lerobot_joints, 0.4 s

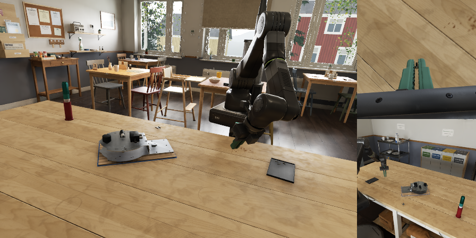R joints -32 59 70 -14 80 -19, 546 164 859, -27 -45 -85, -84 54 -2, 6. Torso joints 463. Base. Camera 1309 374 1227, -80 -50 -34, -55 84 5
{"j1.pos": -31.6, "j2.pos": 59.5, "j3.pos": 69.9, "j4.pos": -13.7, "j5.pos": 79.6, "j6.pos": -19.0, "grip.pos": 6, "t1.pos": 462.8, "forward.pos": 0.0, "left.pos": 0.0, "turn_left.pos": 0.0}

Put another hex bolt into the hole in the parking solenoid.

{"j1.pos": -20.7, "j2.pos": 54.1, "j3.pos": 75.4, "j4.pos": -14.4, "j5.pos": 68.0, "j6.pos": -27.3, "grip.pos": 3, "t1.pos": 462.8, "forward.pos": 0.0, "left.pos": 0.0, "turn_left.pos": 0.0}
